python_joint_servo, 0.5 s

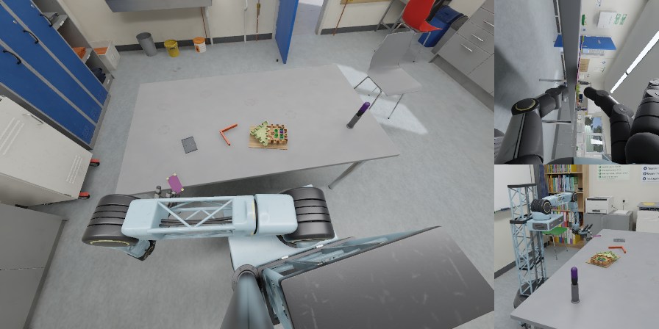R joints -77 81 5 83 113 -101 -12, 386 492 0, 79 -61 -1, 0 -1 100, 26, tips 0 -26 176, 30 124 158, 0 23 178, -30 125 157. Torso joints 511. Base. Camera 3 187 884, 47 -13 -88, -26 -96 0
arm.servo_j([-1.341, 1.406, 0.095, 1.456, 1.978, -1.768, -0.214])
arm.gripper.move(0.026)
arm.move_thumb(0.000, -0.026, 0.176)
arm.move_index(0.030, 0.124, 0.158)
arm.move_middle(0.000, 0.023, 0.178)
arm.move_ring(-0.030, 0.125, 0.157)
torso.move(0.511)
base.move(0.000, 0.000, 0.000)

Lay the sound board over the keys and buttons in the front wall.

arm.servo_j([-1.407, 1.364, 0.058, 1.456, 2.041, -1.769, -0.255])
arm.move_thumb(0.000, -0.027, 0.175)
arm.move_index(0.030, 0.125, 0.157)
arm.move_ring(-0.030, 0.124, 0.157)
torso.move(0.508)
